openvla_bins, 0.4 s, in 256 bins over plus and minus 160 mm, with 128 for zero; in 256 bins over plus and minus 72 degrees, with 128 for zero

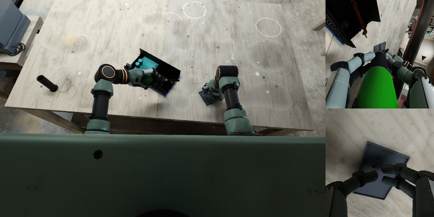R 268 -74 877, 2 29 96, -76 -62 20, 5, tips 0 -11 129, 12 11 131, -12 10 131. L -32 -139 743, 79 -6 61, 48 -56 -68, 20, tips 0 19 145, 12 -16 146, -12 -19 146. Base. Camera 830, 1 -36 -93

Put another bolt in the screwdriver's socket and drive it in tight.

130 128 128 128 128 128 11 128 128 128 128 128 128 128 128 128 130 128 128 128 128 128 10 128 128 128 128 128 128 128 128 128 128 132 128
